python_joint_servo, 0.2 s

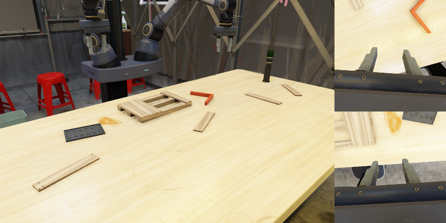R joints -42 28 -76 91 11 71 -32, 433 -355 298, 0 0 -100, 1 -100 0, 48. L joints 9 36 5 68 -24 75 -24, 560 316 246, -1 0 -100, -43 -90 0, 52. Torso joints 515. Base. Camera 1442 -798 477, -71 58 -40, 63 78 0
right.servo_j([-0.738, 0.495, -1.322, 1.586, 0.193, 1.243, -0.559])
right.gripper.move(0.048)
left.servo_j([0.154, 0.634, 0.094, 1.192, -0.421, 1.313, -0.420])
left.gripper.move(0.052)
torso.move(0.515)
base.move(0.000, 0.000, 0.000)

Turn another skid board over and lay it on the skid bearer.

right.servo_j([-0.626, 0.452, -1.316, 1.550, 0.164, 1.258, -0.652])
left.servo_j([0.164, 0.735, 0.105, 1.192, -0.443, 1.216, -0.482])
